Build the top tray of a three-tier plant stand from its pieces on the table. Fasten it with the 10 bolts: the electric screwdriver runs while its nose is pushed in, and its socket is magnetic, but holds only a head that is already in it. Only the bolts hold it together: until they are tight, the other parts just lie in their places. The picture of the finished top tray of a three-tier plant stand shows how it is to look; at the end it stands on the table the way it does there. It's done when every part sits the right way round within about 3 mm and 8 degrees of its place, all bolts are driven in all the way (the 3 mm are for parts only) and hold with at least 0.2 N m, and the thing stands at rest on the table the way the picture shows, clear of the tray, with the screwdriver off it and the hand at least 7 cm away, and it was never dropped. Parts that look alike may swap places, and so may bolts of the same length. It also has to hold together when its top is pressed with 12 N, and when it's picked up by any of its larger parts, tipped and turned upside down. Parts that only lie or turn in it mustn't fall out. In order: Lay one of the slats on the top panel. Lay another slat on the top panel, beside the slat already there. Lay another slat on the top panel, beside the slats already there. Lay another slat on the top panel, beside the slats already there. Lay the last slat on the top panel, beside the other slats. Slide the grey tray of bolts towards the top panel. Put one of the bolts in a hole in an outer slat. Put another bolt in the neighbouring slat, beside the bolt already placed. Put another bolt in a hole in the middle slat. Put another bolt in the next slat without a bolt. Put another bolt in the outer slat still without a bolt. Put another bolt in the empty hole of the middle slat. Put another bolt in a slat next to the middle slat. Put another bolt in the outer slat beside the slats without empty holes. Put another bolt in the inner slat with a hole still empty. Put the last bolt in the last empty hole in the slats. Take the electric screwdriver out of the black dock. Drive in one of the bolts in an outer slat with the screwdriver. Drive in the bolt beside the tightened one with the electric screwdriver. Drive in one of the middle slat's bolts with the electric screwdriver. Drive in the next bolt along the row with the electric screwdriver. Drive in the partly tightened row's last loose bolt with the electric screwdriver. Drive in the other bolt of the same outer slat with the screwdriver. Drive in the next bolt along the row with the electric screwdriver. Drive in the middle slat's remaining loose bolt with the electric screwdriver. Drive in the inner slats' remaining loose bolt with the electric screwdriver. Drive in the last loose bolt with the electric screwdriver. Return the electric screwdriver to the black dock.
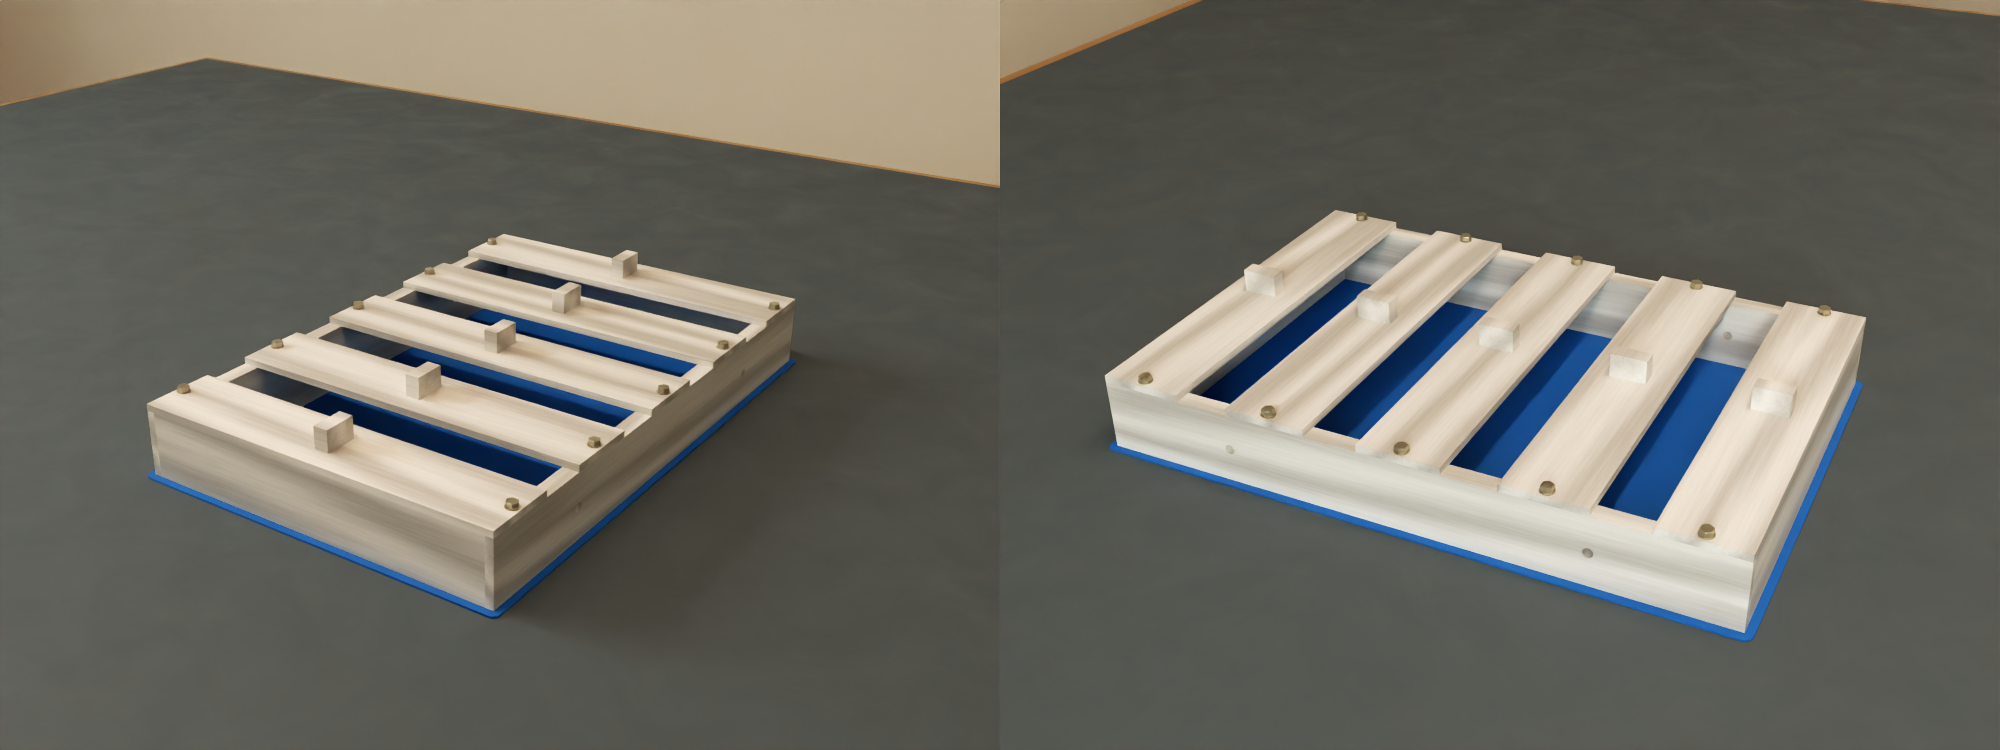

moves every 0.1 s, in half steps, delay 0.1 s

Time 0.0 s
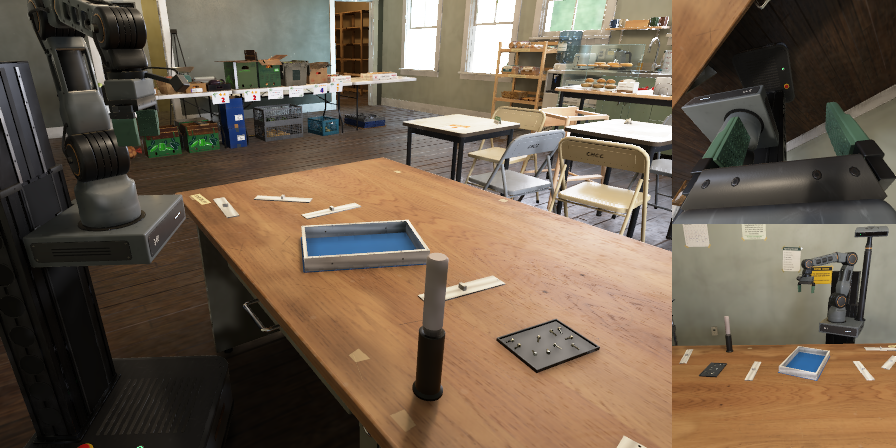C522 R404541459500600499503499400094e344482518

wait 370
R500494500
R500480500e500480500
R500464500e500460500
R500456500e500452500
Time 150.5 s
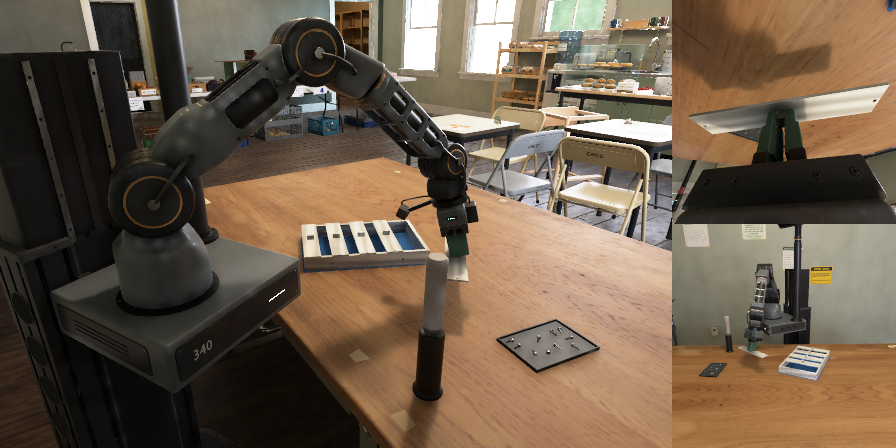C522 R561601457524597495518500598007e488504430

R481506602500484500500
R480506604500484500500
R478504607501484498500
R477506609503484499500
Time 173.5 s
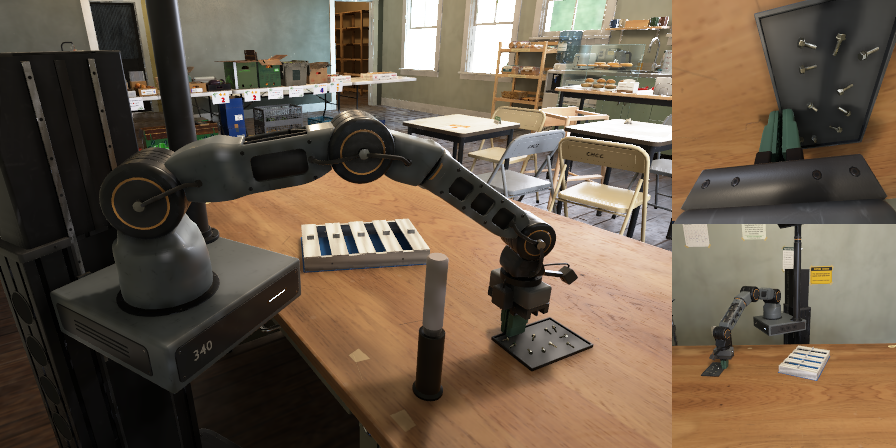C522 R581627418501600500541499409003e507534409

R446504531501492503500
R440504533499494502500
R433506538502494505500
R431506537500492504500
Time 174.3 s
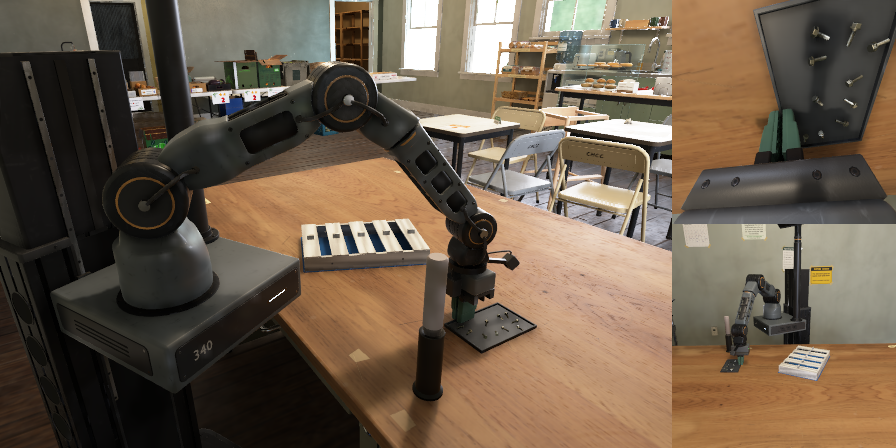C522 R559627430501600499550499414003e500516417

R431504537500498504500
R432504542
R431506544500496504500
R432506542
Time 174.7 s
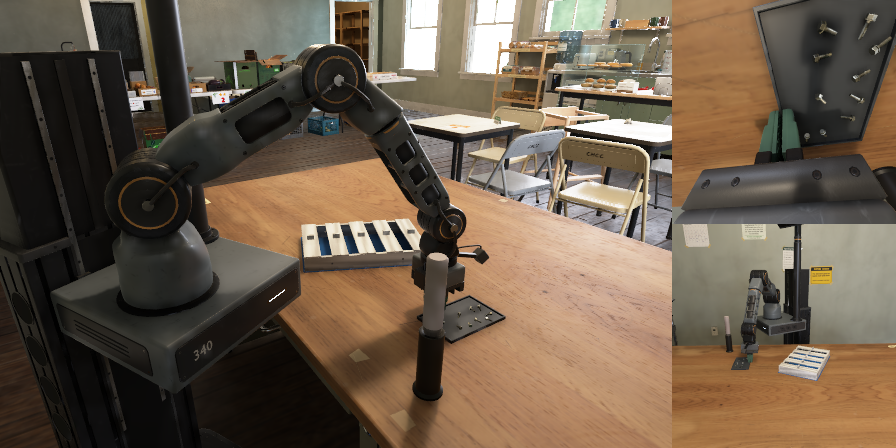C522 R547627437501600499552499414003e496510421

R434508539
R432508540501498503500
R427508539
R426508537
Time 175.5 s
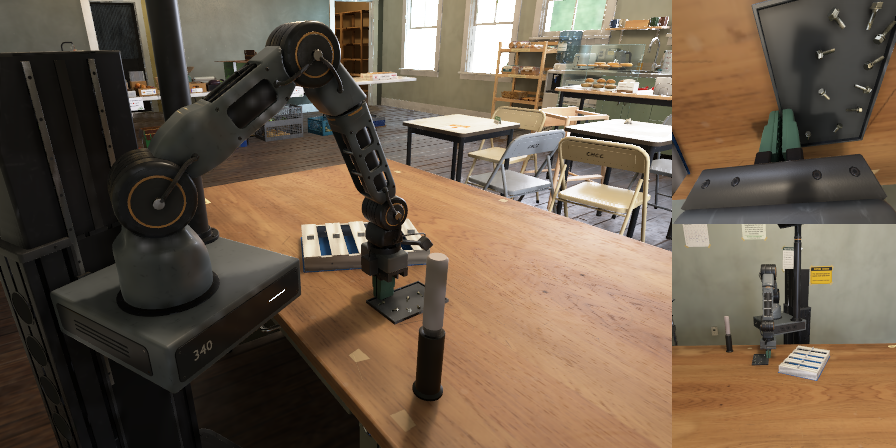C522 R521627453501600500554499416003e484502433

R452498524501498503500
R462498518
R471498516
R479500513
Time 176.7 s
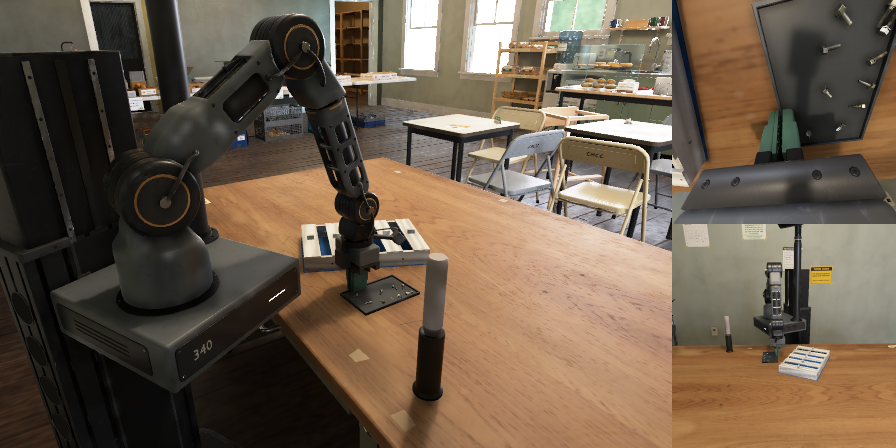C522 R509626460500600500554500416003e480500437

hold
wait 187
R498506499499500502515
R498506499499500502507
hold
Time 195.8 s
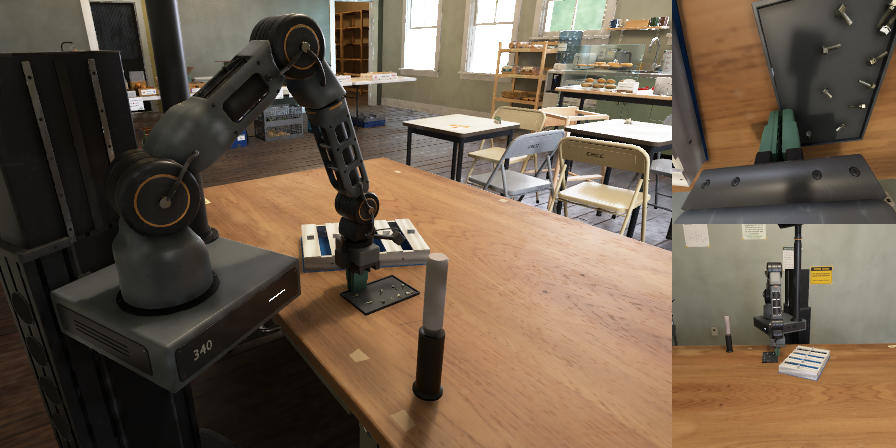C522 R509626460500600500554500416003e480500437

hold
R501500498
R500484496
R500462488497496501500
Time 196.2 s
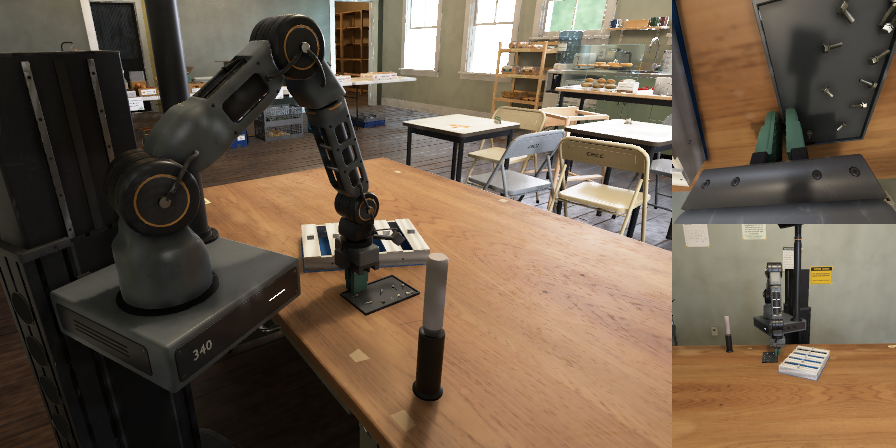C522 R509626459500600500554500416010e480499437

R502442471494492503500
R504432452490490506503
R502430435490488506500
R499434424487486507500
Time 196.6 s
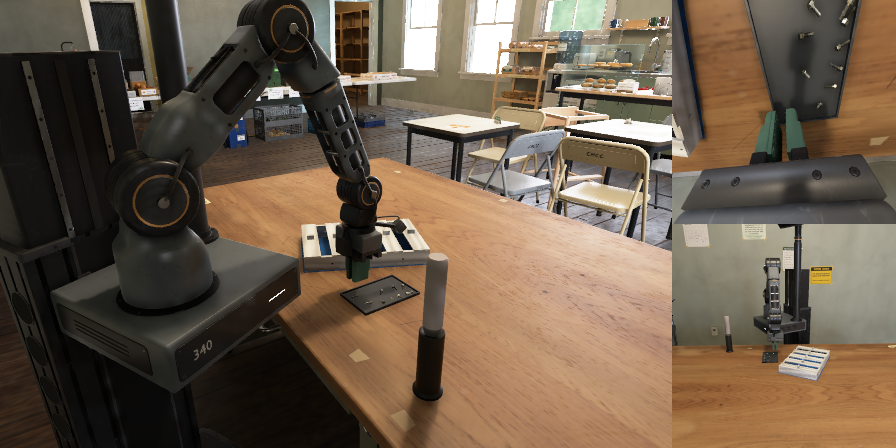C522 R509615453498600496558498419010e476492431

R497444416486486508500
R496458410486486508500
R497482408484486507500
R499504405483484509500
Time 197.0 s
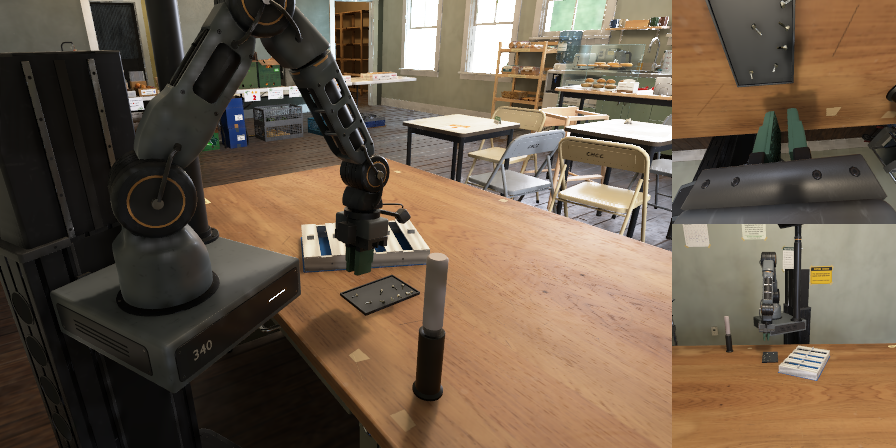C522 R509603436493599486567494426013e470484421

R498526407483484509500
R497538408484486507500
R495546415487486507500
R499544421488488505500
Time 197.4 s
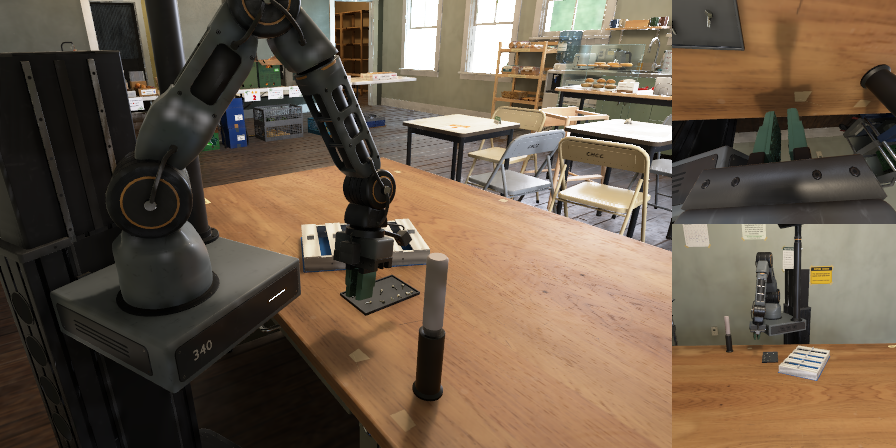C522 R508607416490596474575491434013e475485415

R499532433491490504500
R497518448494494503500
R500508472
R500502491
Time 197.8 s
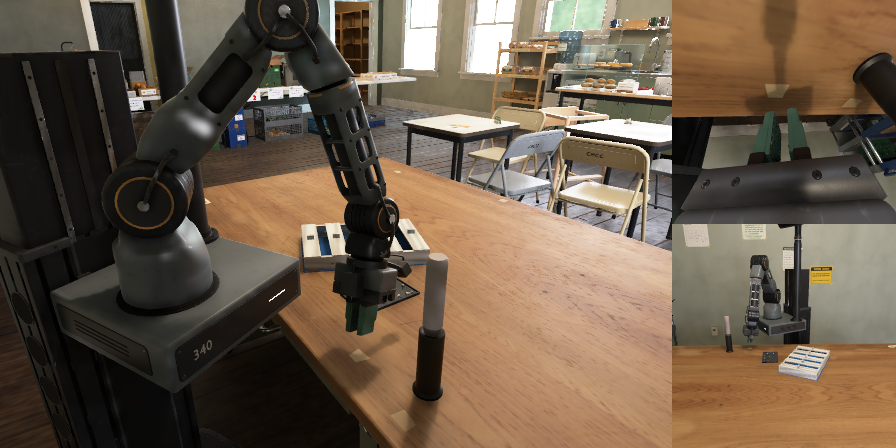C522 R508614401488594467580490441013e482490410

hold
hold
hold
hold
R499500502500498500500 B497500502
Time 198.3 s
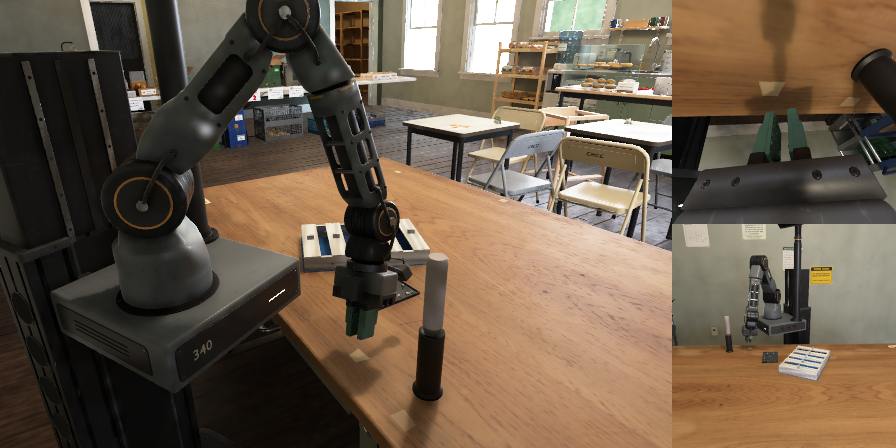C522 R508615400488594467580489441013e482490410

R500500504 B489500508
R500500512500496500500 B478500515
R499498518498494499500 B468499523
R500498521498494499500 B459499529
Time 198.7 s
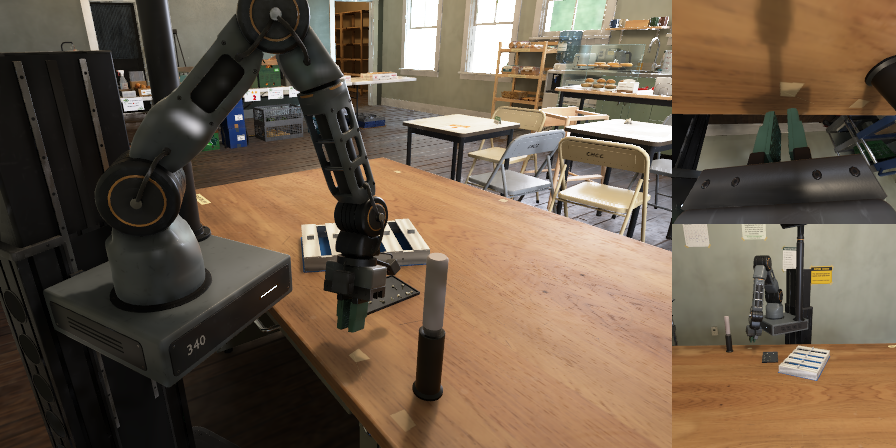C522 R501615410491594466584489447013e474490419

R500500521500494500500 B451498534
R499500518 B445498537
R498500515500496500500 B439498541
R498500512500496500500 B434497543
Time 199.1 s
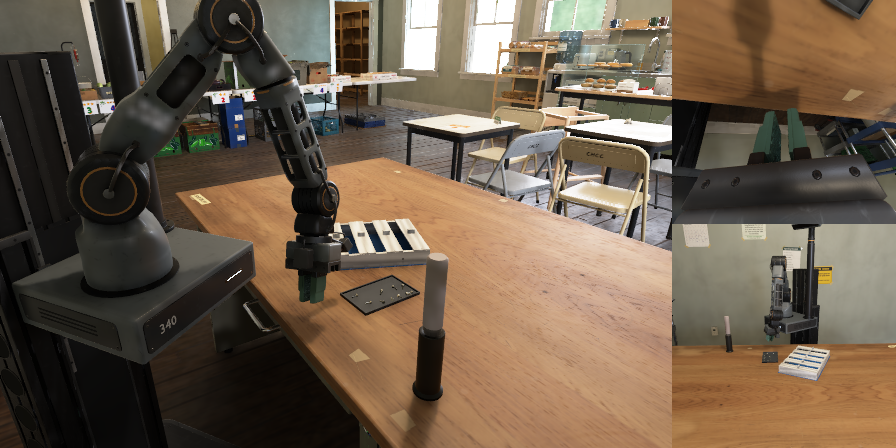C522 R483615431495594465590489457013e458490433

R499498511 B433497546
R500500509500498500500 B432497546
R499500502 B434497544
B436497543
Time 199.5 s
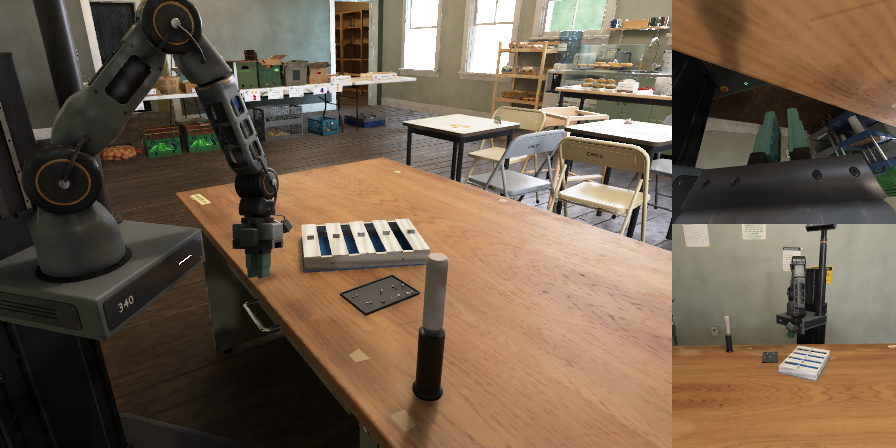C522 R452615456500593464596489473013e428490453

R500498496 B440498539
R503500490500502500500 B446498534
R505500487502504501500 B454499531
R505500487502504501500 B463499525
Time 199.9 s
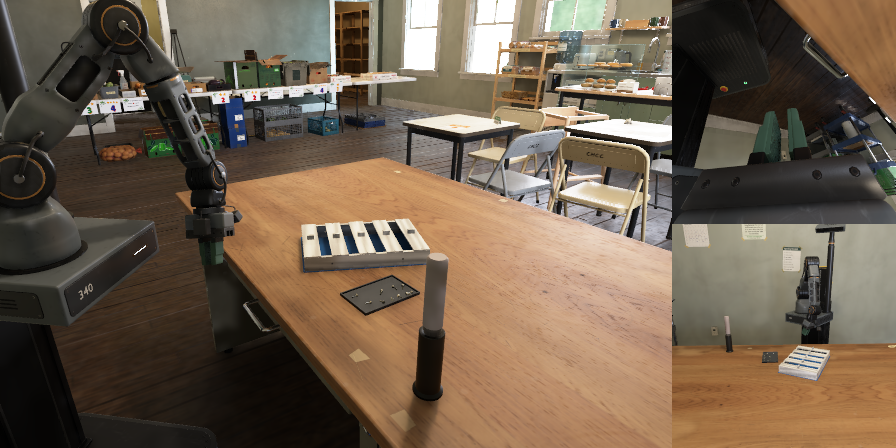C522 R425614470505593465598489483013e399490466

R506500485500504500500 B472499519
R507502483500506500500 B482499512
R509502480500506500500 B492500505
R507500483500504500500 B504500507
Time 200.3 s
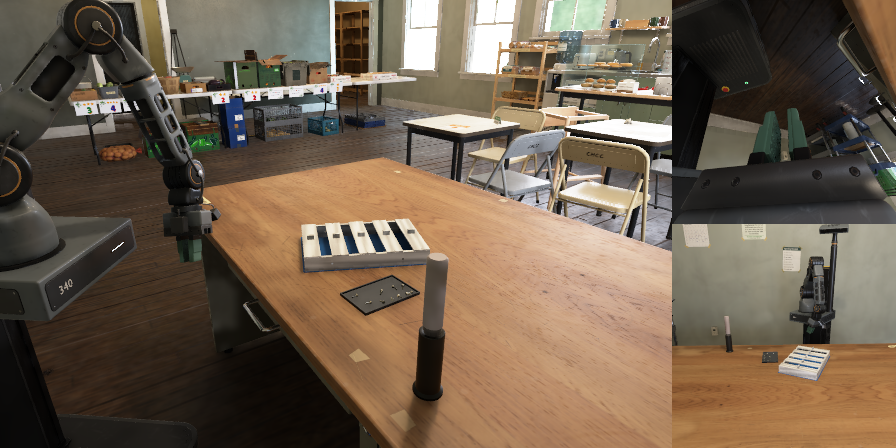C522 R413615472505594465598489484013e386490469

R502500497 B516500520
R497500514500496500500 B527501537
R489500528500490500500 B537502552
R484500532500488500500 B546502562
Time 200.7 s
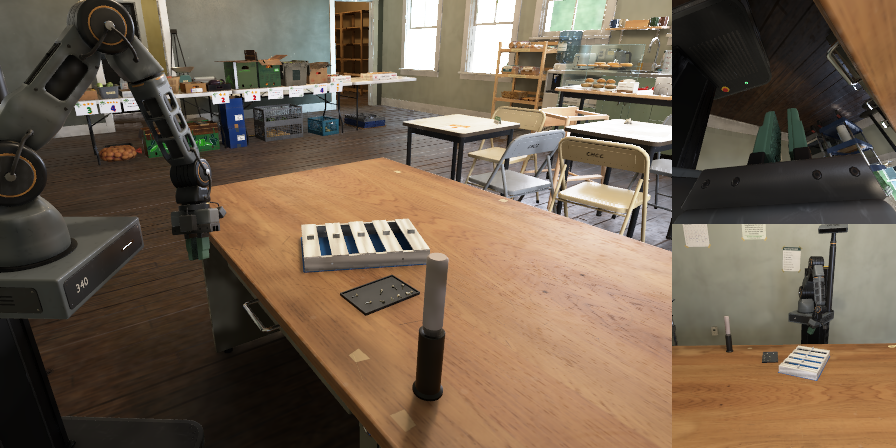C522 R419614481509594466599489496013e392490474

R485502526499490502500 B552503567
R487502518499492502500 B555504573
R488500514500494500500 B557504575
R493500508 B555504571
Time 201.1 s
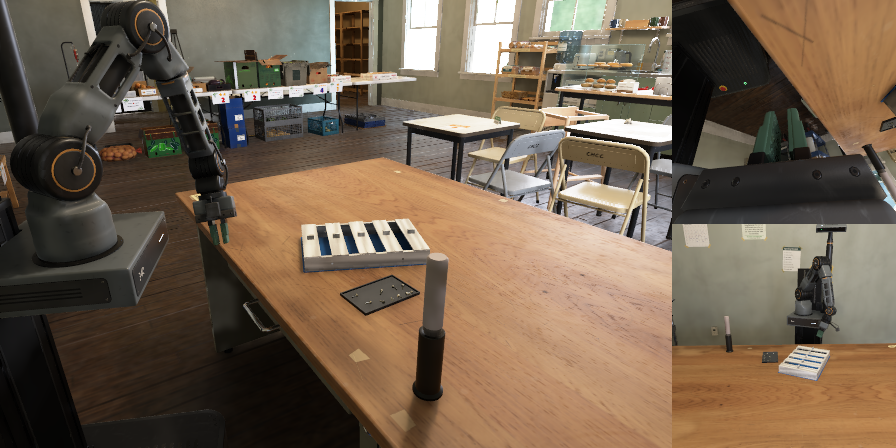C522 R427615500517594469597489520013e400490484

R502500501 B551503565
R505500496500502500500 B545503557
R512500491500506500500 B536502545
R520500486500508500500 B525501531
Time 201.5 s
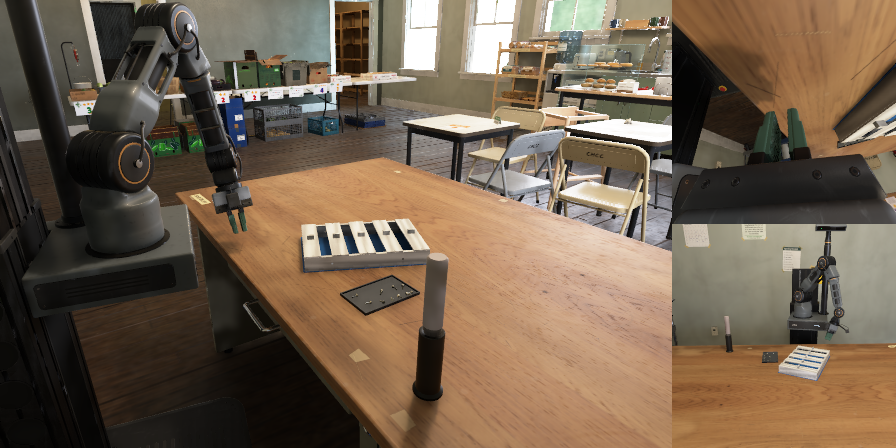C522 R436615518522594473592489538013e414490500

R525498480500510500500 B514501515
R527498476500512500500
R523498479501512498500
R517500487501508498500
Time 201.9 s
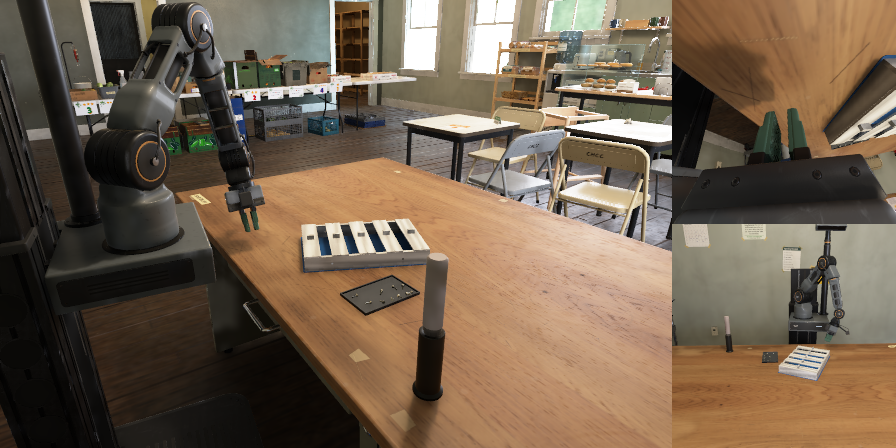C522 R443614516521594472594489533013e420490500

R510500494500504500500
R505500496
R501500498
R500500500
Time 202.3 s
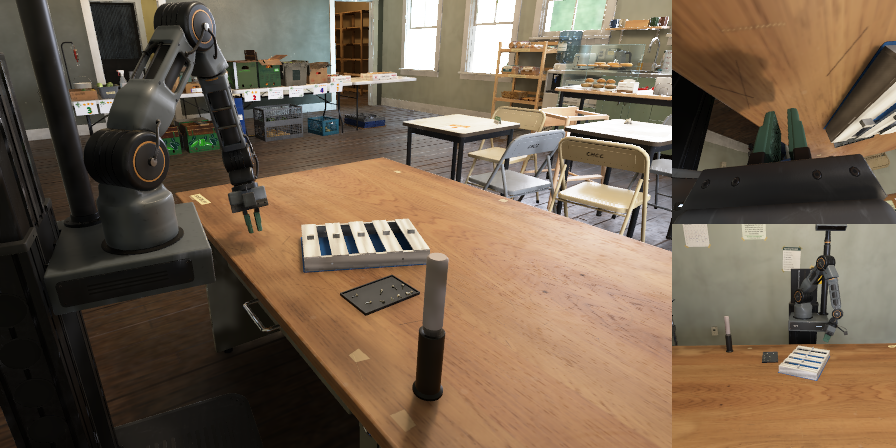C522 R444615515520594471594489531013e421490499

hold
hold
hold
B500500500
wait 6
R504500498
R517498487498498499500
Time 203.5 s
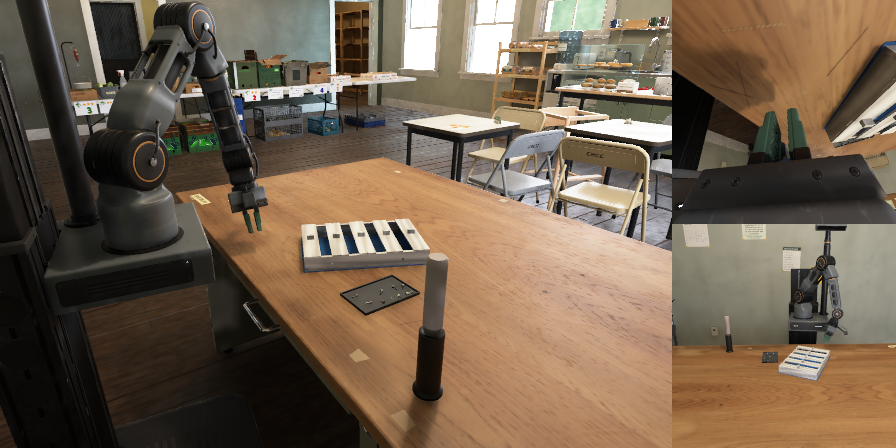C522 R444615515520594471594489531013e421490499

R535496471495496497500
R557494456491492495500
R574492446489488496500
R584484437487486495500
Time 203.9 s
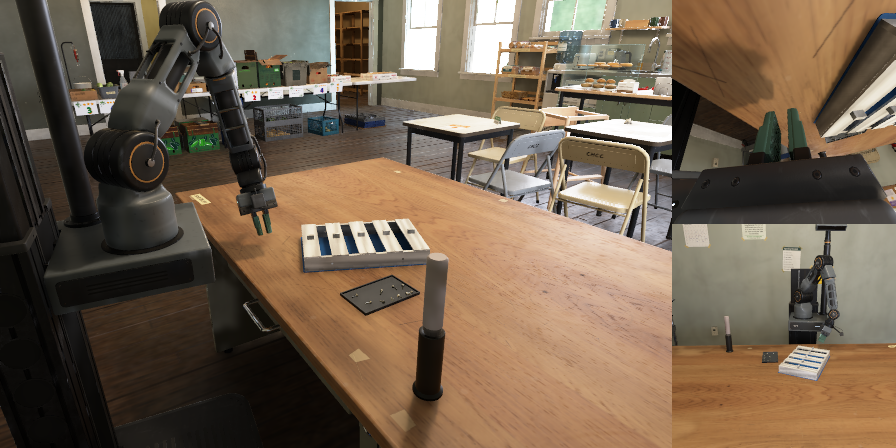C522 R456613506524591467592489537013e427489496

R585478435486486492500
R583478434484486491500
R586480434483484493500
R589482433483482493500
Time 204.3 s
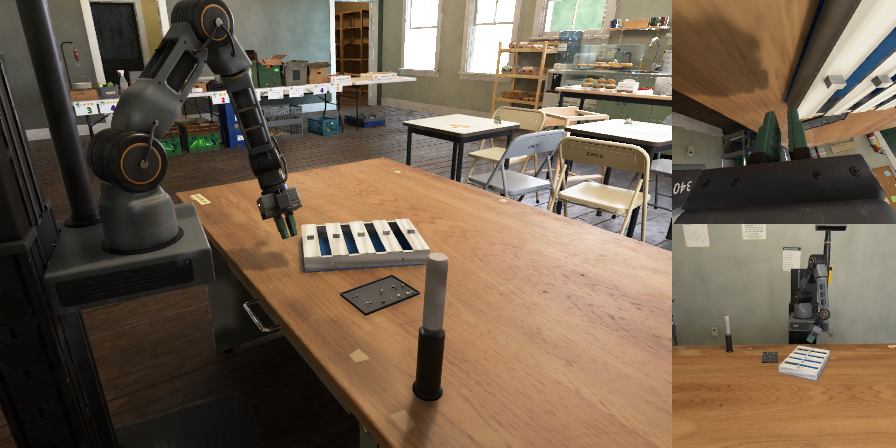C522 R472610494531587461588489546013e433488490

R590486434483482490500
R588492437483484490500
R585496443483484490500
R586500441483482490500
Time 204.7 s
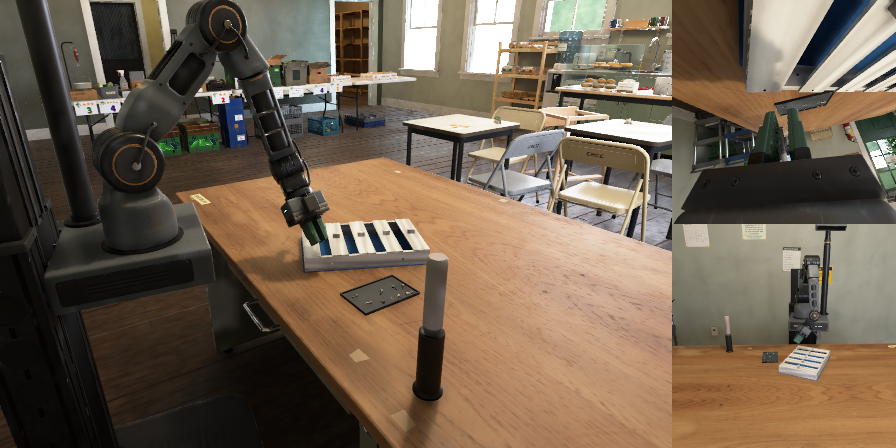C522 R491607480541580456581491558013e441490483

R587502439483482490500
R588504437482484492500
R587504436483484493500
R586508434484484491500
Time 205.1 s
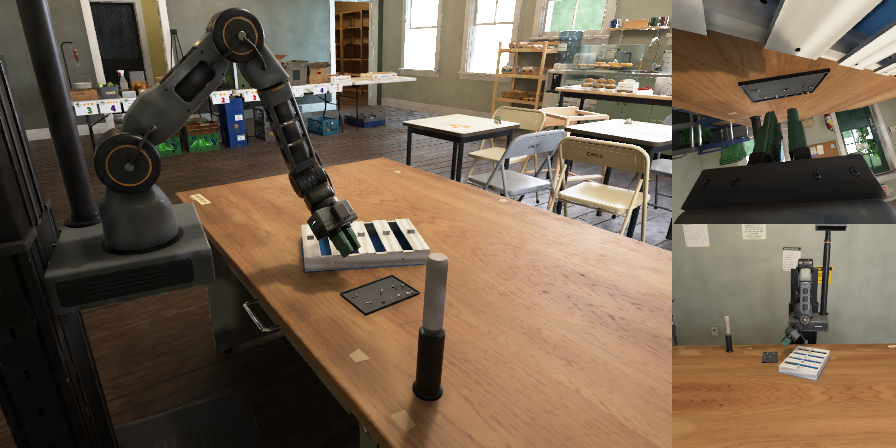C522 R510608467551571452572495569013e451495477

R587512432486484492500
R585520435486486492500
R576524442488488493500
R554532457491490495500
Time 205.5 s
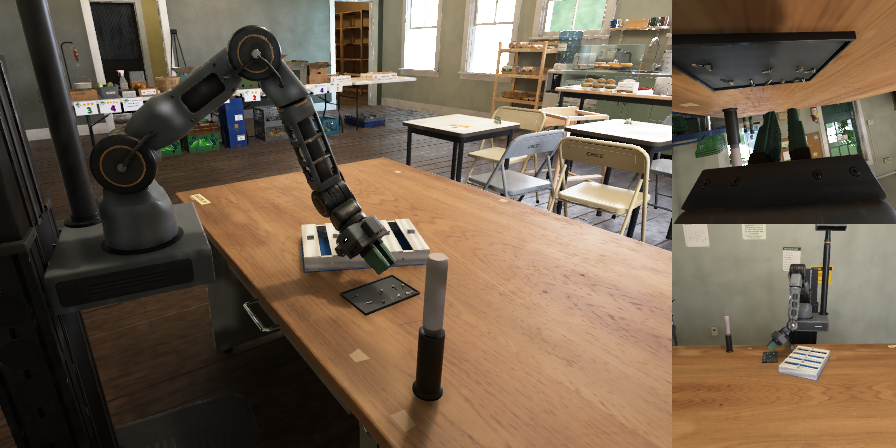C522 R528612452560563451564499576013e461503469

R533536475493494496500
R515532490497496498500
R504524500
R499514502
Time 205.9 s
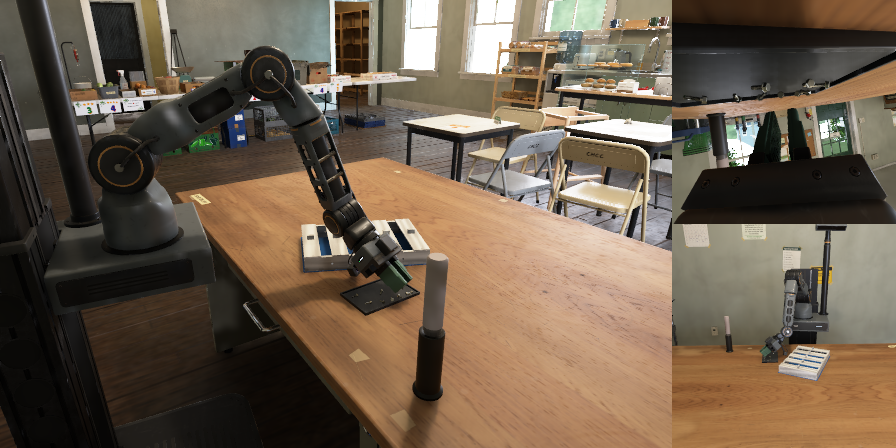C522 R534619447563560451561501579013e467511465

hold
hold
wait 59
R502504501
R501508503
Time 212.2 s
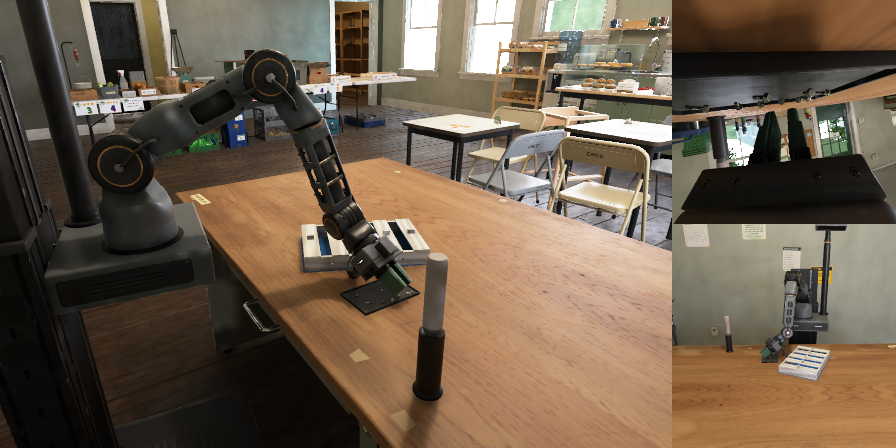C522 R534620448563560451561500579013e468513465

R501512503
R501512503
R500510500
R500504500501500498500
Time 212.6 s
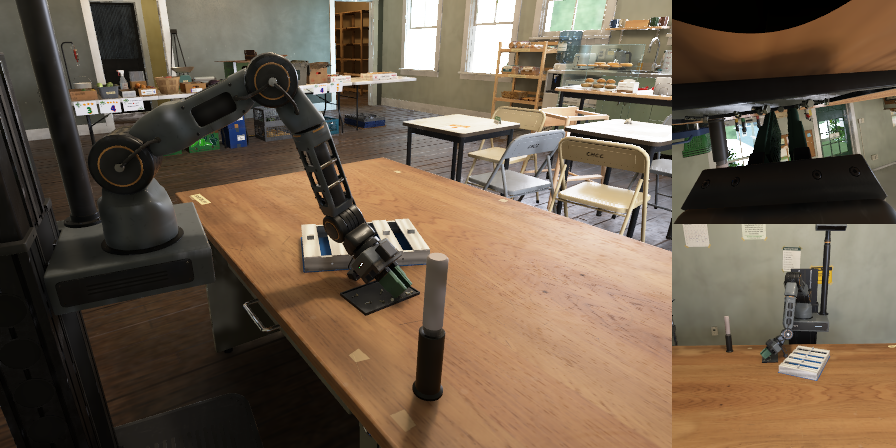C522 R534622448563560451561501579013e469515466

hold
hold
R500500500500500500487
hold
hold
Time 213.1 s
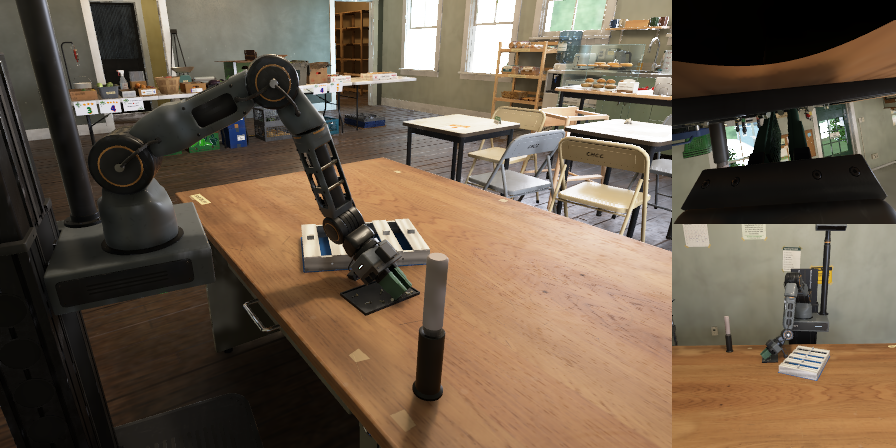C522 R534623448563560451561500579013e469515466

hold
hold
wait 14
R500498500
R499484502502504504500
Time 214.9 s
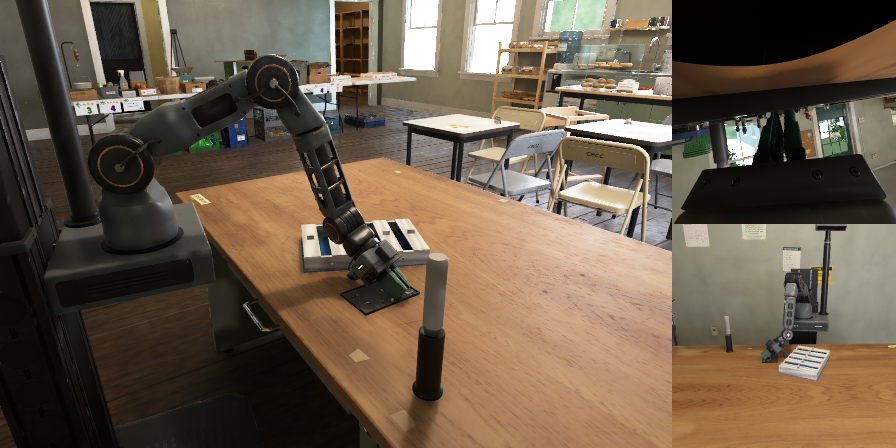C522 R534623448563560451561500579006e469515466

R500468504507508508500
R503462511512512516500
R505466519518516522500
R510472524521516523500
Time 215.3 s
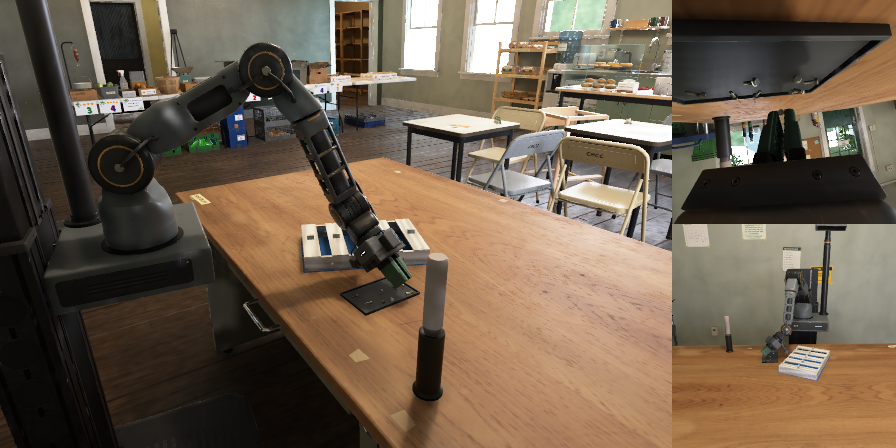C522 R534616450555568451567500575006e466510466

R510480526520514521500
R510484526521516519500
R509486526521516519500
R511488525525516521500
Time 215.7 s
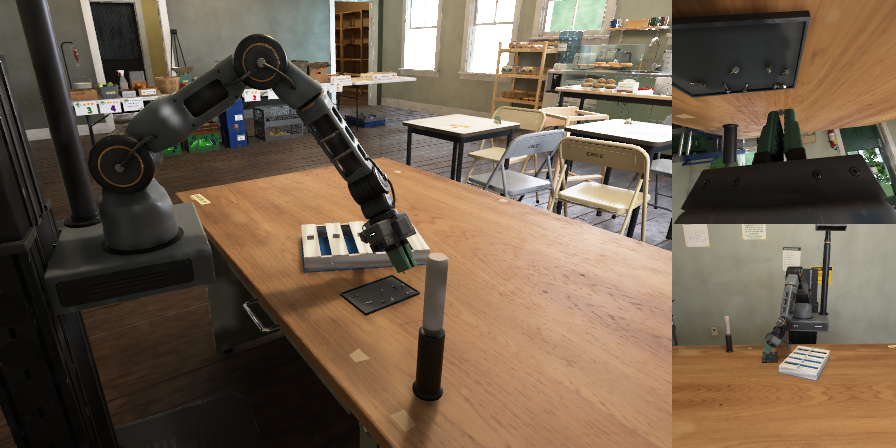C522 R537612455538582458575500566006e464506465

R512490527528518520500
R513492535531522522500
R514492545536524525500
R518490554544526525500
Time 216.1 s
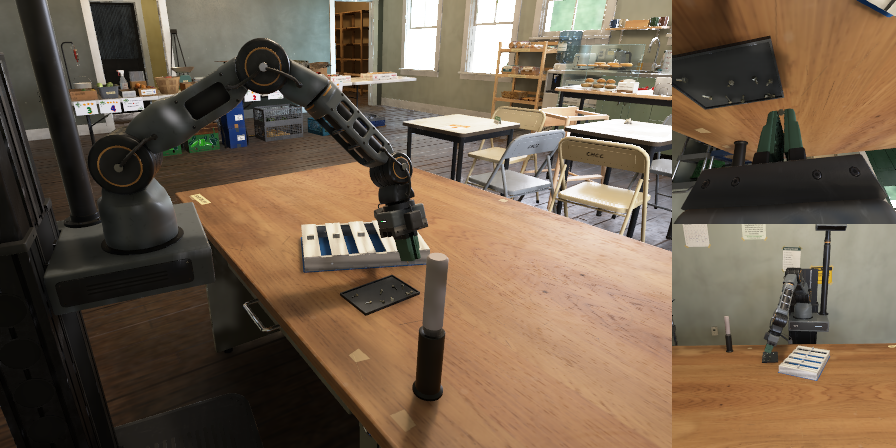C522 R539609462519594472584499554006e466508464

R523490561551530524500
R526494563553530523500
R528500564557532521500
R530510565556532518500
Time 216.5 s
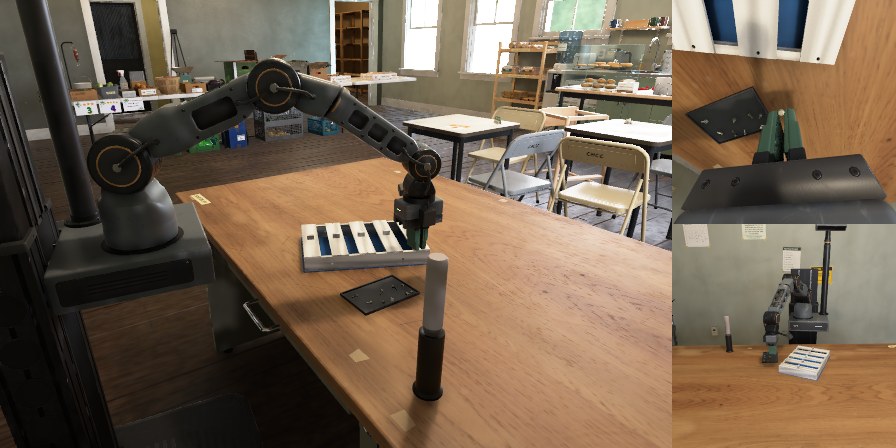C522 R546608477497599512595499531006e472520461

R532518562552530513500
R526530544541522509500
R515536522528514504500
R505532507512508502500
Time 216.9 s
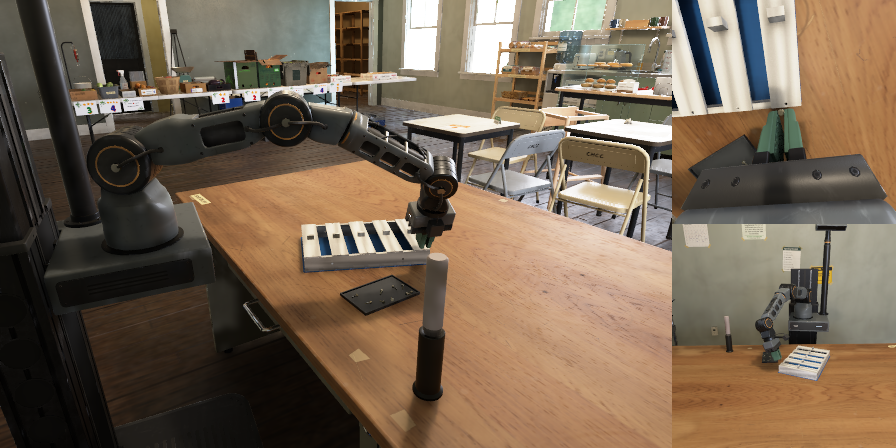C522 R551612486494591540599499516006e476532459

R501522503
R499512502500502500500
hold
hold
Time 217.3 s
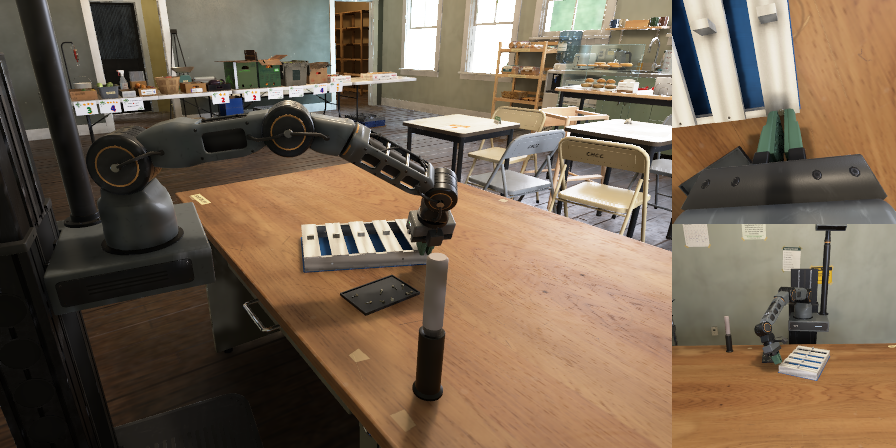C522 R551616487495590544599499513006e477536459

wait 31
R500502500
hold
R500502500
R502502501
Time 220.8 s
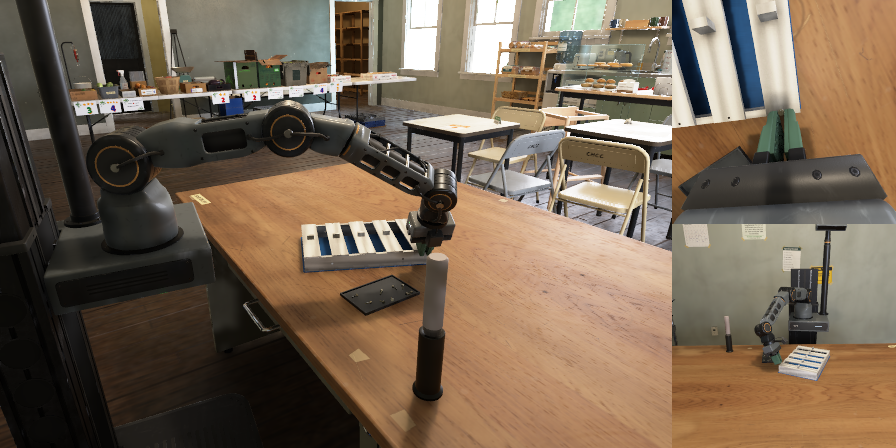C522 R551616487495590544599499513006e477536458

R503504502
hold
hold
R498502499
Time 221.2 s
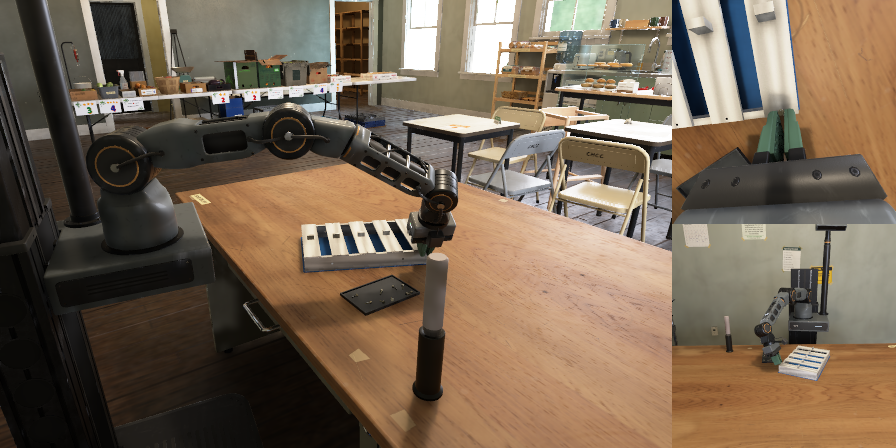C522 R551617487495590544599499513006e477538459

R497502498
hold
R501502498
hold
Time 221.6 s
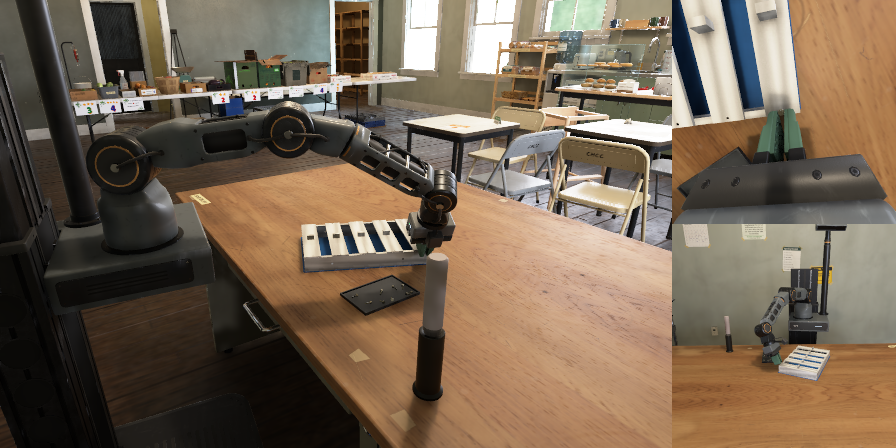C522 R551617487495590544599499513006e477537458

hold
R500500500
R499500502
hold
hold
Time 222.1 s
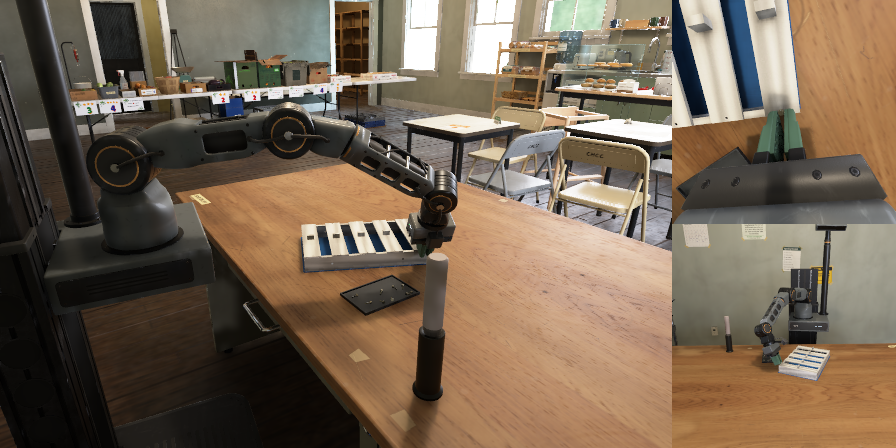C522 R551617487495590544599499513006e477537459

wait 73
R501502498
R501504498
R501506498
R503504499500500500515
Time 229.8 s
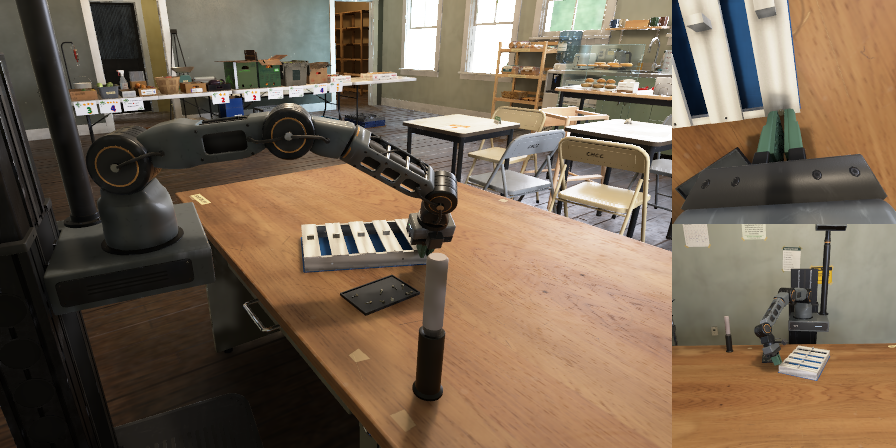C522 R551618487495590544599499513006e477538458

R502502501500500500507
hold
hold
hold
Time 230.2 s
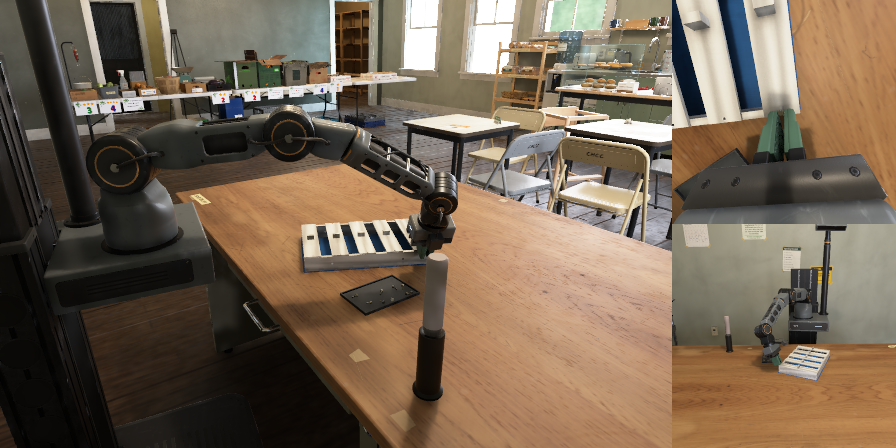C522 R551618487495590544599499513006e477539458

hold
R499494497498498499500
R497478489491496500500
R494462478479494497500
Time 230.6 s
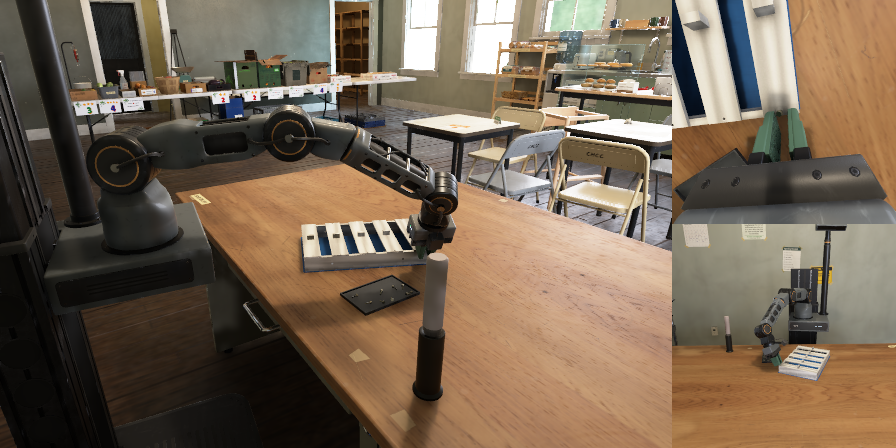C522 R551617486495590542599499514013e477537459

R483460465461488492500
R474468456449482489500
R468478452441480487500
R463488452440480484500
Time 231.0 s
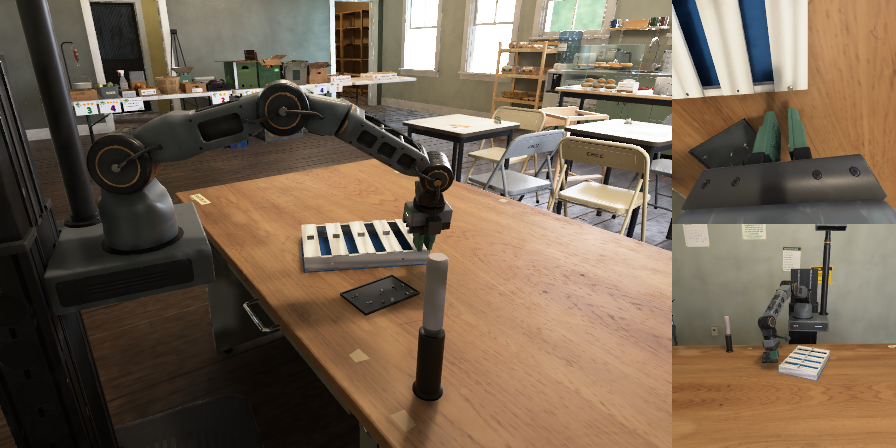C522 R547610478498599513597498524013e472521462

R462494453441480483500
R464498454444482482500
R469502457446482481500
R473504459452484480500
